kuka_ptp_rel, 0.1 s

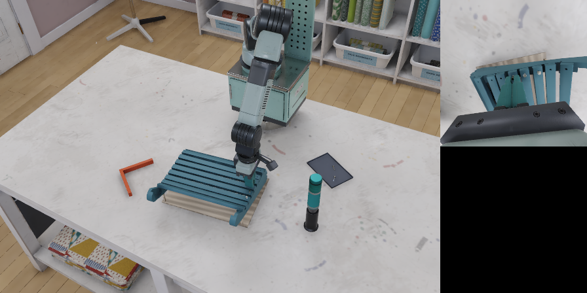R joints -37 50 -20 100 28 37 85, 454 162 117, -4 0 -100, 99 11 -4, 5. Camera 1338 677 1272, -59 -41 -69, -51 85 -7

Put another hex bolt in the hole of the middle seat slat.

PTP_REL {A1 0.01, A2 0.05, A3 0.04, A4 0.05, A5 0.04, A6 -0.11, A7 -0.03}
GRIP(0.5)
